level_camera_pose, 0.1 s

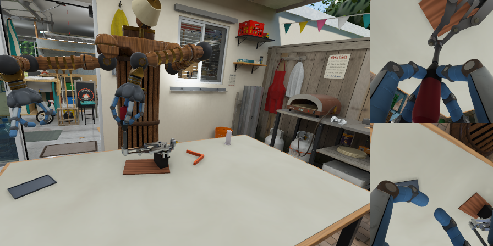R -681 301 837, 25 96 10, 96 -26 10, 22, tips 0 -20 163, 146 0 158, 0 21 163, -146 0 157. L -270 248 842, -21 97 -13, 89 24 38, 31, tips 0 26 176, 24 -2 176, -2 -25 176, -26 1 177. Base. Camera 540, 2 27 96, 100 -7 0
R330575459525596510596474510022t500500500i500500500m500500500r500500500 L432562460479597487589524538031t500500500i500500500m500500500r500500500 B500500500

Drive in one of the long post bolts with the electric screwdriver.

Ri500500501m500499500r499500500 L433564461479597488589524538016t500478487i470502480m502528484r531498481
